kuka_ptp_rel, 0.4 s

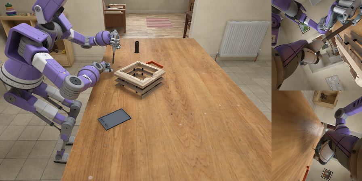R joints 93 36 -92 118 16 -20 -32, 465 104 34, 79 46 -39, -52 85 -4, 0, tips 18 39 106, 19 51 108, 7 43 69, -10 41 62. L joints 63 48 -21 106 136 -55 -147, 531 98 219, 71 -71 -5, 69 70 -16, 0, tips 35 -64 103, 20 -37 68, 5 -36 68, -9 -33 63. Torso joints 307. Base. Camera 607 -1078 638, 2 83 -56, 100 -2 1

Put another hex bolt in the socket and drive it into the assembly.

R: PTP_REL {A1 -0.99, A2 -0.22, A3 0.06, A4 -0.84, A5 -0.74, A6 0.60, A7 -0.22}
R: GRIP(0.3)
L: PTP_REL {A1 -1.47, A2 -1.01, A3 -0.27, A4 -0.17, A5 -0.90, A6 0.06, A7 -1.30}
